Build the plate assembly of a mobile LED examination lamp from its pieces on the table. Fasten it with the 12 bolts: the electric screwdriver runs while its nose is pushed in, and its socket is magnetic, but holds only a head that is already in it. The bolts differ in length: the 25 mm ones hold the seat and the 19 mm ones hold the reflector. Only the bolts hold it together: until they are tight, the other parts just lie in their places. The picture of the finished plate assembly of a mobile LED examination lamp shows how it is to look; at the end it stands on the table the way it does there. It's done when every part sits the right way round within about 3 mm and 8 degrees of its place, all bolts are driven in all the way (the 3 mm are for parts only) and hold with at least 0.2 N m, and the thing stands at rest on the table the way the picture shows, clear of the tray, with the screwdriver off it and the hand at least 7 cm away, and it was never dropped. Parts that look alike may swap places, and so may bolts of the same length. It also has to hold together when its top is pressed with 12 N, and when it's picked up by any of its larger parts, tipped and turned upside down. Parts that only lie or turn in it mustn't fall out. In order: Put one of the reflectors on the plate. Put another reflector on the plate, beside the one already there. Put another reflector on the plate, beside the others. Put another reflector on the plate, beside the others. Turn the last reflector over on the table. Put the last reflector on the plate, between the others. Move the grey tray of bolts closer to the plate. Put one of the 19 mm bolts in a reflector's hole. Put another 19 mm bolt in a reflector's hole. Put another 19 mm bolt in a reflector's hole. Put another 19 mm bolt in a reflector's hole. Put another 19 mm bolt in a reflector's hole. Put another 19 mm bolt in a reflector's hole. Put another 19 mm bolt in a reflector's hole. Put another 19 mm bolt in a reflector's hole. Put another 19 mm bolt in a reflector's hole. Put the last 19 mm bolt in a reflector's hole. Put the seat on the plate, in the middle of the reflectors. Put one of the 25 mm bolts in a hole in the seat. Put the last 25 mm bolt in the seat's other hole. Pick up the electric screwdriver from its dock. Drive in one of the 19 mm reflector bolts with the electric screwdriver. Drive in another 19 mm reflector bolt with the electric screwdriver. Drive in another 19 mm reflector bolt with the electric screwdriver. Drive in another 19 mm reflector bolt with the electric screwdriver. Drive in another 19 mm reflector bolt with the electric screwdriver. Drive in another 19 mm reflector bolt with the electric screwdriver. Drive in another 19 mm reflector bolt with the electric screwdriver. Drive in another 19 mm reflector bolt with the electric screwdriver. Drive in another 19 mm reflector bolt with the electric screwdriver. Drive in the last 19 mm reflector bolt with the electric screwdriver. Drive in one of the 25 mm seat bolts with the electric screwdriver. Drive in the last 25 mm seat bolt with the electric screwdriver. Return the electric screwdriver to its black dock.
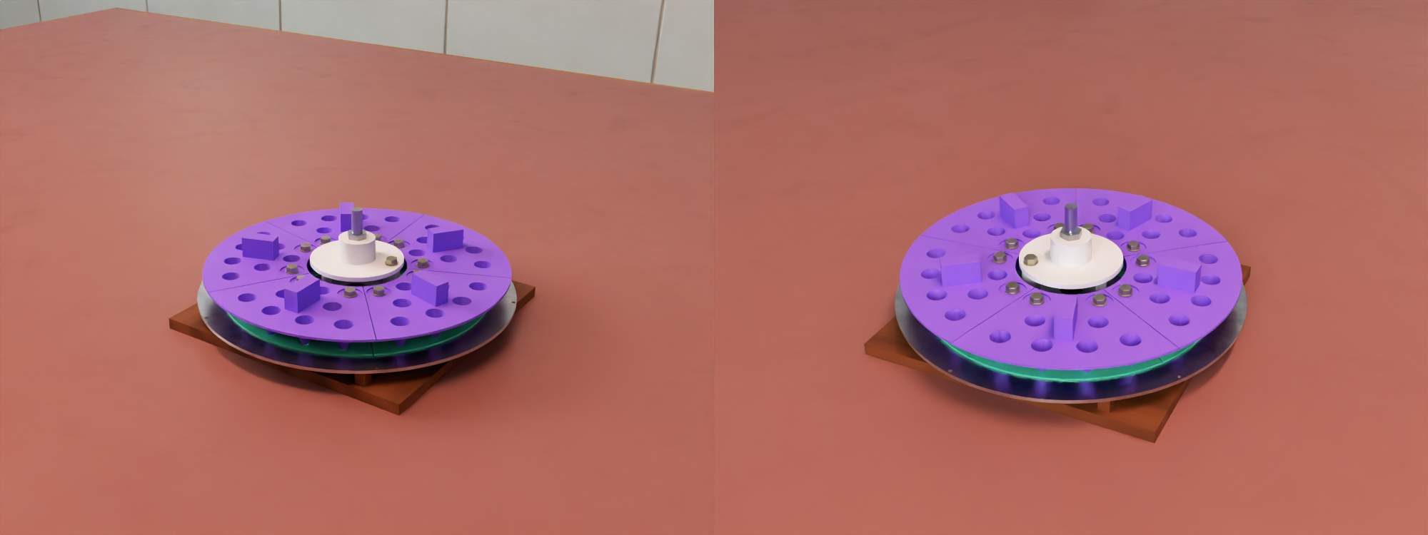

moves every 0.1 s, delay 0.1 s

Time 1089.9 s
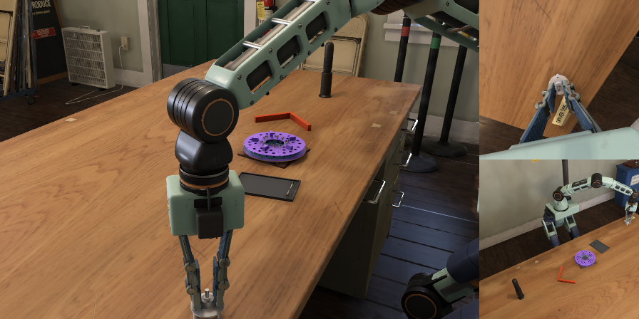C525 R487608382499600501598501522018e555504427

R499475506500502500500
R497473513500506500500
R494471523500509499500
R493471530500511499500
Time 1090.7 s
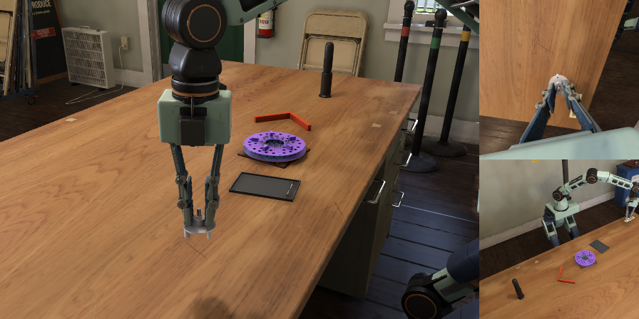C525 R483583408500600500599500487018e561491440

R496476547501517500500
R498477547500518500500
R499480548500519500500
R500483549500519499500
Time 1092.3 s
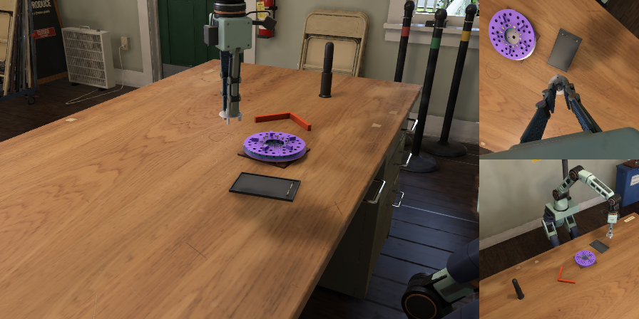C525 R496574493501600501529501404018e577477471

R522520543500518500500
R522521541500517500500
R523522540501517500500
R524523539501516500500
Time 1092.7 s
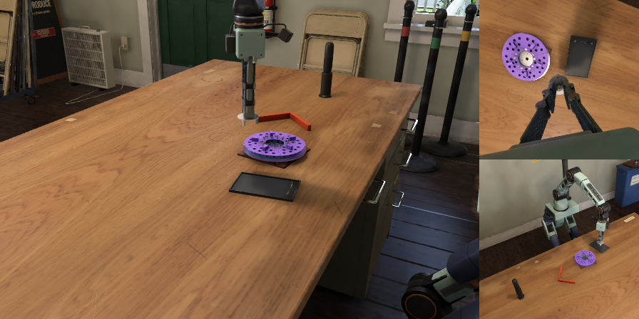C525 R506583511501600501503501400018e579478477

R525525538500515500500
R524527535500515500500
R523527534501514500500
R521526530501512500500
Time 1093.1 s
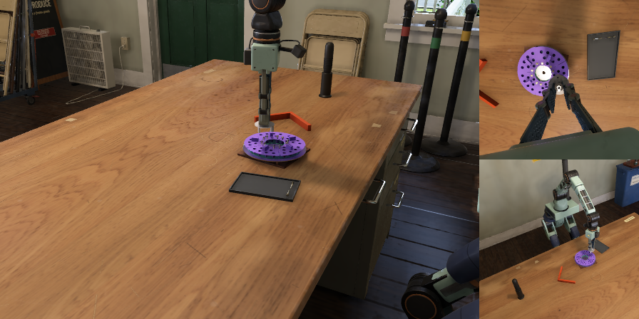C525 R518596529501600501478501402018e579481484

R517523523500509500500
R511519515500506500500
R506513508501503500500
R502508502
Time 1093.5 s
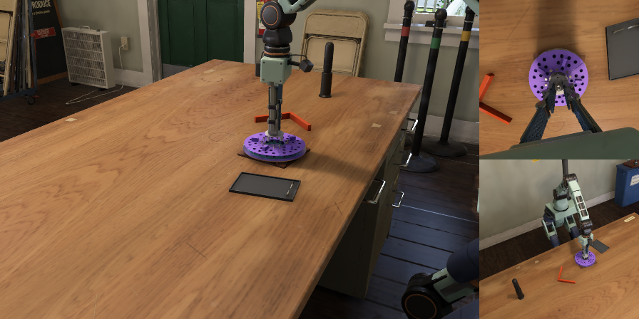C525 R522603535501600501471501404018e579484489

hold
R500501500500501500500
hold
hold
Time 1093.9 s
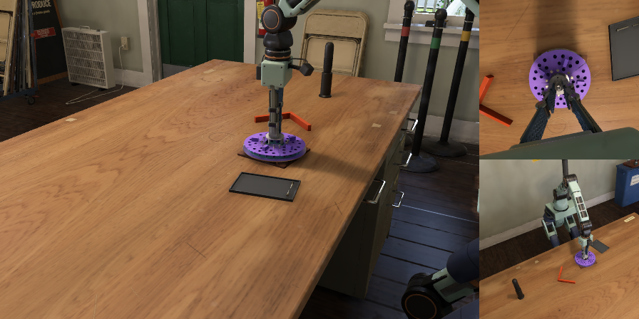C525 R523604535501600501470501405018e579485489

R500499500
hold
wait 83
R500501500
R500502500499500500500
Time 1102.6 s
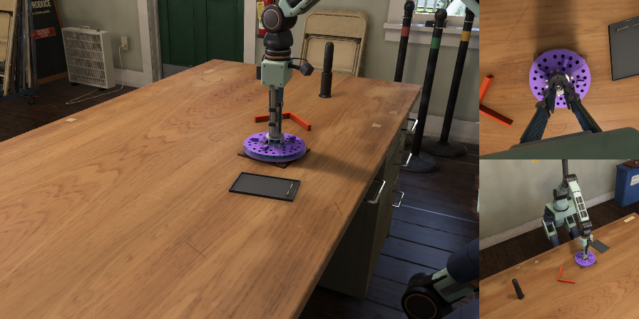C525 R523604535501600501470501405018e579485489

R499504499
R499505499
R499506499
R500507499
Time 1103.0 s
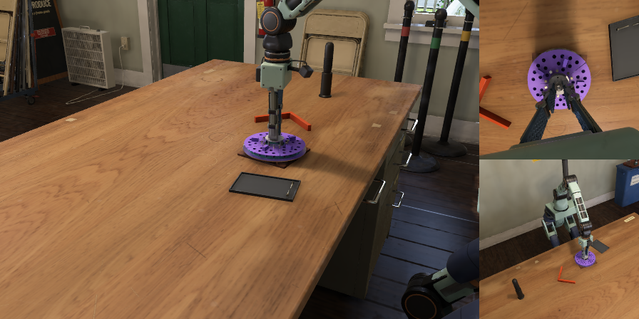C525 R522606534501600500470501405018e578486490

R501507500
R501505500
R500503500
R499502500
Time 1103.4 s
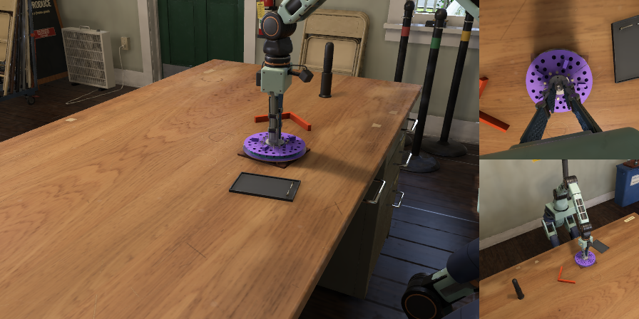C525 R522609534501600500470501405018e577487490

hold
hold
hold
hold
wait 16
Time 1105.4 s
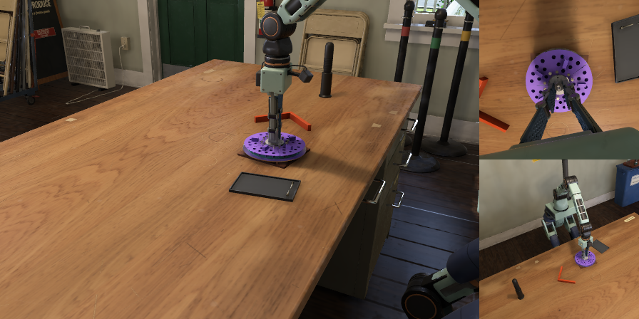C525 R522609534501600500470501405018e577487490

hold
hold
hold
hold
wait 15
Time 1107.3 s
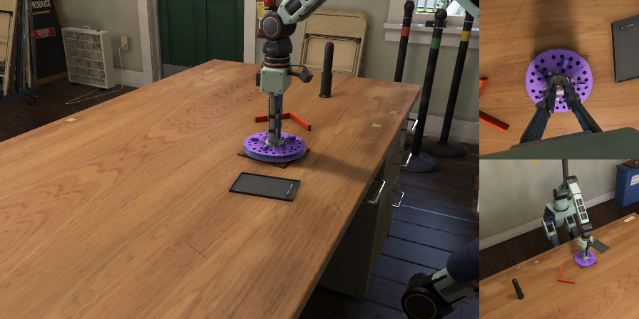C525 R522609534501600500470501405018e577487490

hold
hold
hold
hold
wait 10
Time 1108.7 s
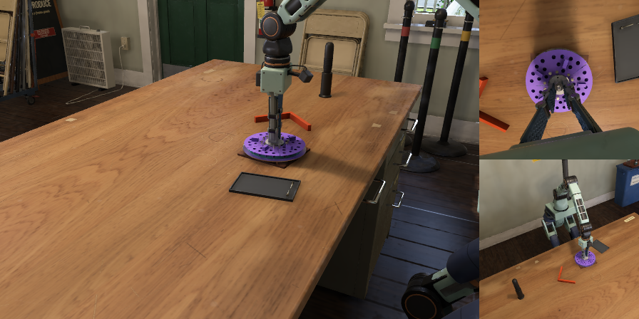C525 R522609534501600500470501405018e577487490

hold
hold
hold
hold
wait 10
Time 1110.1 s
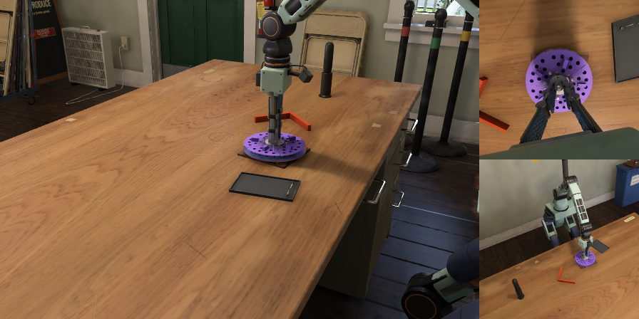C525 R522609534501600500470501405018e577487490

hold
hold
hold
hold
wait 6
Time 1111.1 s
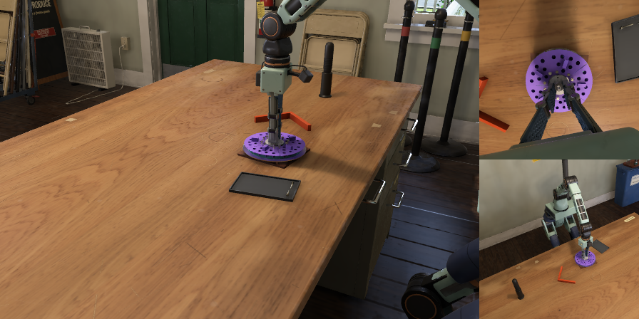C525 R522609534501600500470501405018e577487490

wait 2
R500501501499500500514
R500501501499500500506
R500501500
hold
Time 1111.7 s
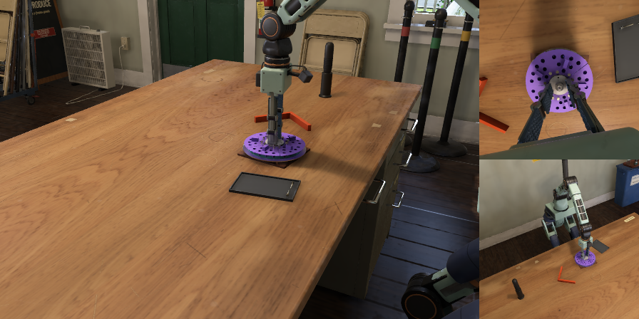C525 R522609535501600499470500405023e577487491

hold
hold
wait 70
R500500500500500501503
R500499500500500501497
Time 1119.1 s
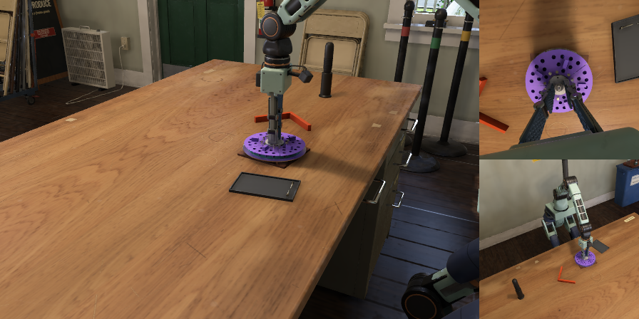C525 R522609534501600500470500405024e578487491

R500497500
R500493499
R500489499501499499500
R500485496501497498500
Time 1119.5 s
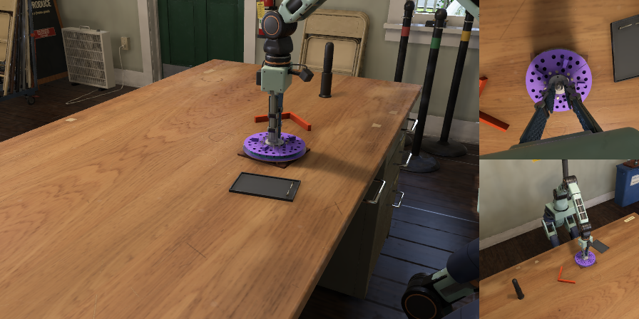C525 R522607534500600500470500405021e578486490

R500482493501495497500
R501479486503491494500
R502479478505487490500
R501481472506483488500
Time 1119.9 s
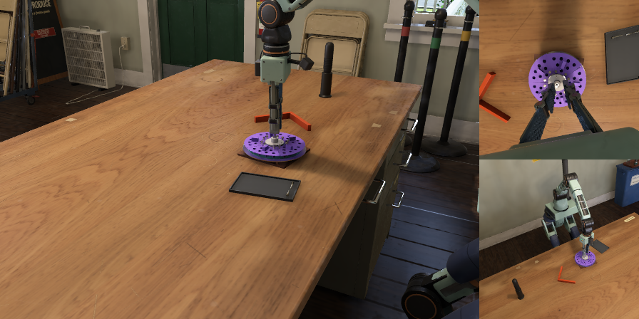C525 R523597528509599505484507402022e578481483

R501484469507480486500
R502488467507478485500
R502493467507478485500
R503497467508478485500
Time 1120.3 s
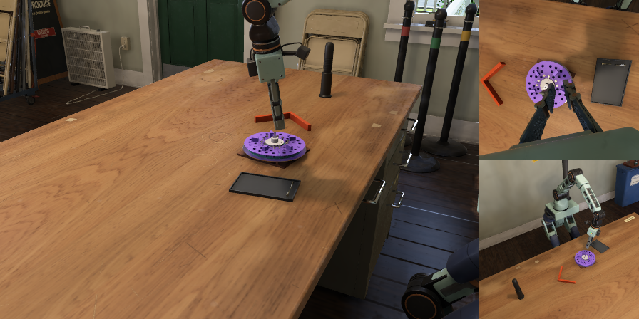C525 R523592516524595519513516402022e574479470

R503500466508478485500
R502504465507478485500
R501506466507479485500
R501509466507479485500
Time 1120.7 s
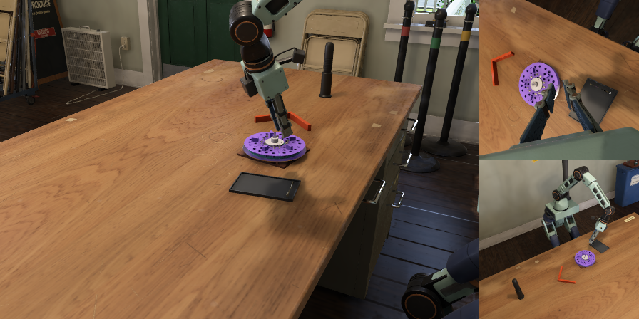C525 R524593501534586539548520415022e569481457

R500511466507478485500
R500515466508478485500
R501520466508478485500
R501524467507479486500
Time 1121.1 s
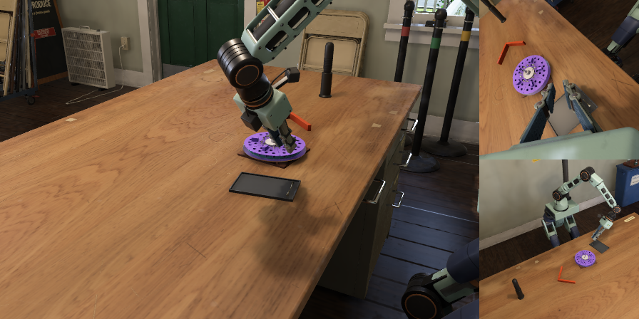C525 R524598486535572560577514438022e562489443

R501525470506481487500
R501523474505484489500
R501520479504487492500
R501515487502492495500
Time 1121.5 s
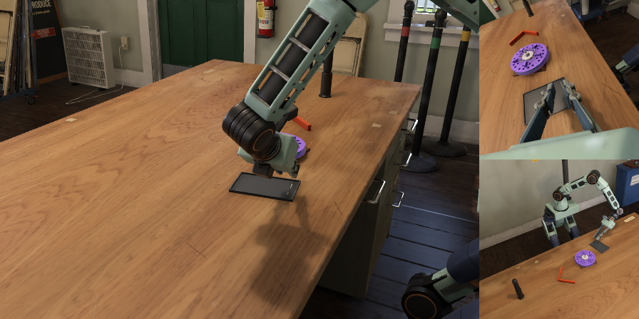C525 R524608474529559575592502462021e557499431

R500510493501496497500
R500505497
hold
hold
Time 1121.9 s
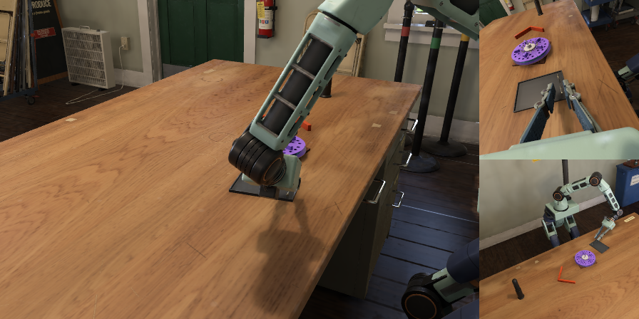C525 R525612471527557578595499467022e556501429

hold
hold
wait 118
R500500500500500500496
R500502500
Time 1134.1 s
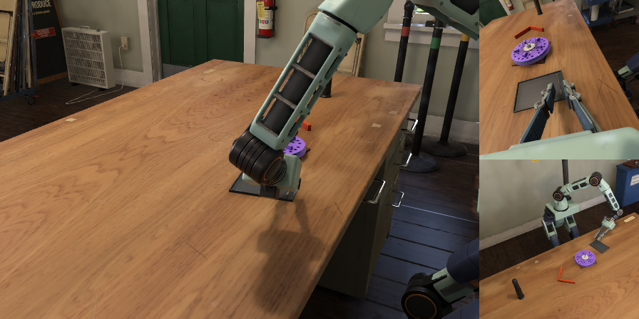C525 R525612471527557577595499467021e556501429

R500504500500501500492
R500506501500502500500
R500507501500502500500
R500507501
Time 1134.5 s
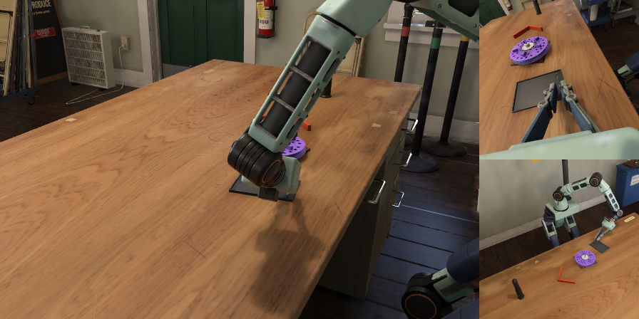C525 R525614471529557577594499465011e555503429

R500505501500501500500
R499503501
R498501501
R497501501500501500500
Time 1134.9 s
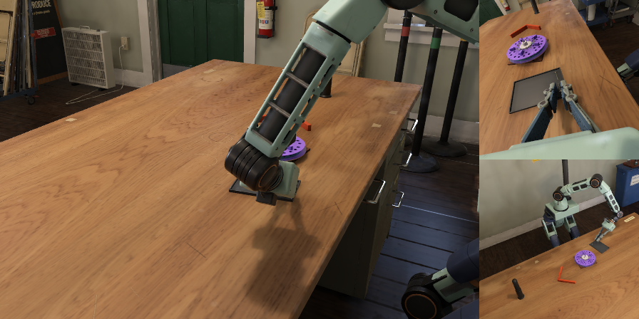C525 R524616472530557577593499464011e554505430

R497502501500503500500
R498503500500504500500
R499502500500505500500
R500502500500504500500
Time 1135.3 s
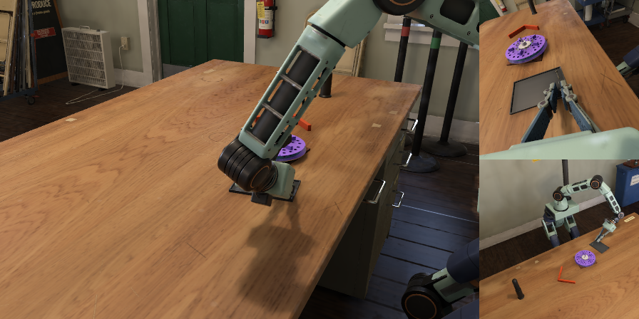C525 R523617472533557575592499460011e553508431

R500502500500503500500
hold
hold
hold
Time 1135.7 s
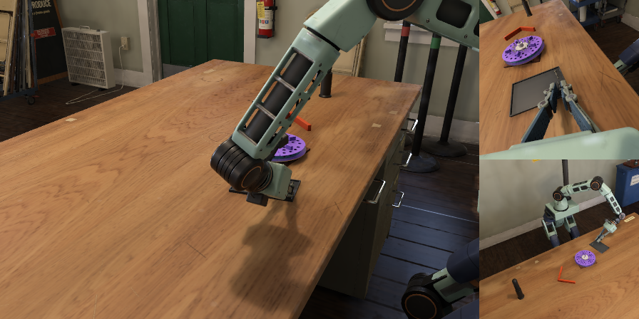C525 R523617472536557574590500456011e552509431

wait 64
R500500500500501500500
R500499501
R500499501500501500500
R501499501
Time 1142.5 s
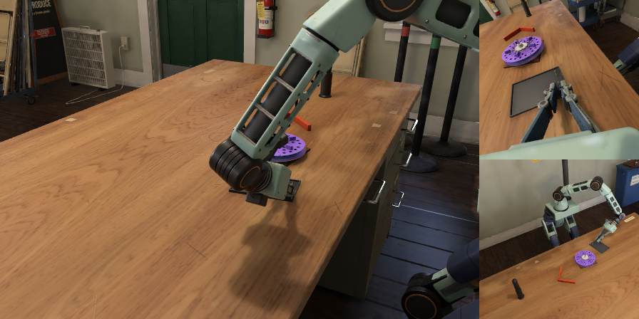C525 R523617472537557574590500456011e552509431

R501501500500501500500
R500502500
hold
hold
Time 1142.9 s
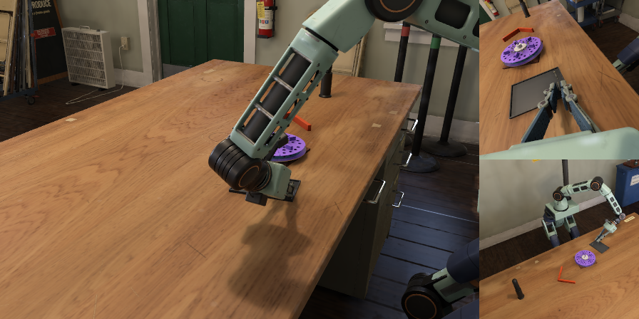C525 R523617472538556573589500454011e552509432

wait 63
R500501500500500501495
hold
hold
hold
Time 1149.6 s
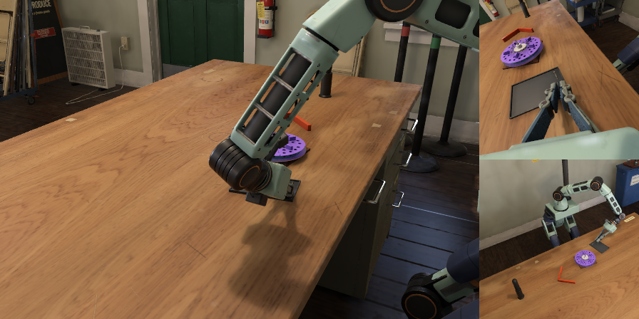C525 R524617472537557573589500454006e552509431

hold
hold
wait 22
R500500500
R500497500
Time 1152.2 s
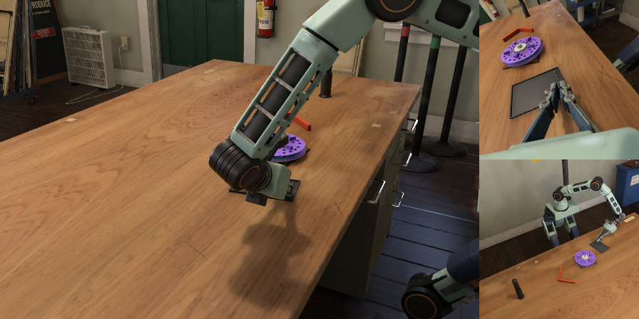C525 R523617472537557573589500454006e552509431

R500492501499500500500
R500486504497500501500
R500481508494501503500
R500477515490503507500
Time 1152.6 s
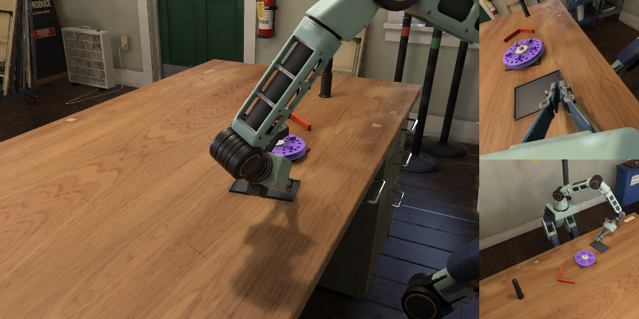C525 R523611474536561571589500454005e555502434

R500475522486504510500
R501475528482505512500
R501476532479505514500
R501478534477506515500
